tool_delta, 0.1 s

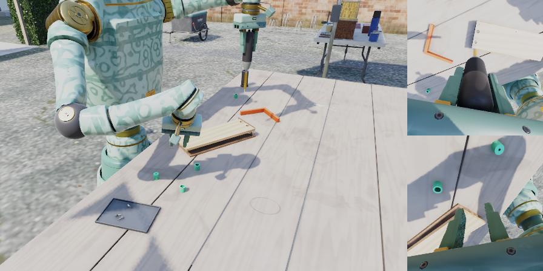R -79 464 803, -17 89 43, -99 -14 -9, 30. L 163 239 1106, 0 100 0, -88 0 -48, 36. Base. Camera 577, 0 48 88, 100 0 0

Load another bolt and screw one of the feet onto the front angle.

R509514500487510456505 L487481498500500500490 B500500500
